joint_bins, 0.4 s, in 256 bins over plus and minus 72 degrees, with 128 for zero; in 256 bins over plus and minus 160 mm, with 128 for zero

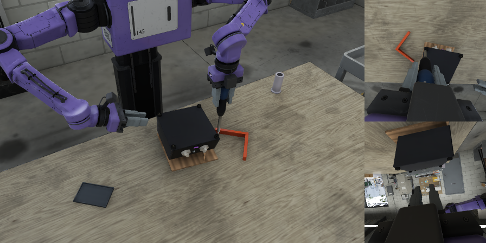R joints 81 83 75 114 -7 -52 94, 437 -195 194, 14 92 -37, -99 15 0, 20. L joints 106 14 78 71 -39 -107 80, 562 30 280, 0 0 -100, -16 -99 0, 34. Torso joints 762. Base. Camera 1193 -460 919, -64 35 -68, 48 88 1

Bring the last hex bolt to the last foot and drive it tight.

128 128 128 128 128 128 128 54 127 129 128 130 126 132 127 0 128 128 128 128
